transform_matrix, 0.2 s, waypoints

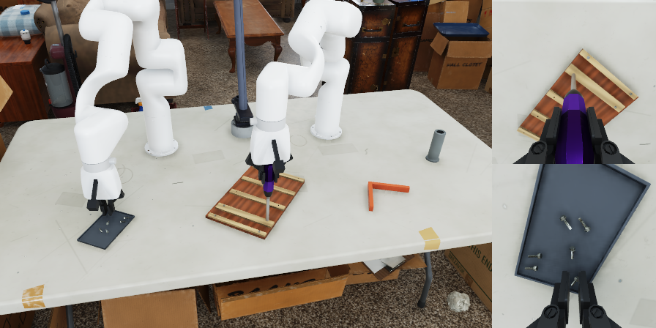R 439 -494 46, 0 0 -100, -17 -99 0, 10. L 557 -31 189, 1 0 -100, 1 -100 0, 27. Camera 1471 -266 861, -81 15 -56, 18 98 0
right matrix: 0.986 -0.166 -0.001 0.439 -0.166 -0.986 -0.005 -0.494 0.000 0.005 -1.000 0.046; gripper: 0.010
left matrix: 1.000 0.009 0.014 0.557 0.009 -1.000 -0.003 -0.031 0.014 0.003 -1.000 0.189; gripper: 0.027

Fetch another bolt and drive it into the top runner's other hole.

right matrix: 0.986 -0.165 0.001 0.439 -0.165 -0.986 -0.006 -0.494 0.002 0.006 -1.000 0.046
left matrix: 1.000 0.008 0.020 0.556 0.008 -1.000 -0.008 -0.030 0.019 0.008 -1.000 0.182; gripper: 0.002
